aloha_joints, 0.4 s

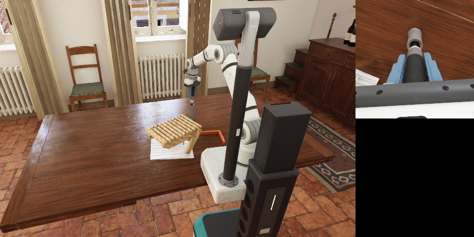R joints -13 38 81 0 61 -16, 662 143 187, 0 0 -100, 48 -88 0, 31. Torso joints 455. Base. Camera -795 508 874, 85 -15 -50, -18 -98 0
[-0.233, 0.660, 1.418, 0.003, 1.059, -0.273, 0.28, 0.455, 0.000, 0.000, 0.000]

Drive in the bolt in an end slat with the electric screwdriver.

[-0.269, 0.570, 1.315, 0.002, 1.252, -0.235, 0.00, 0.455, 0.000, 0.000, 0.000]
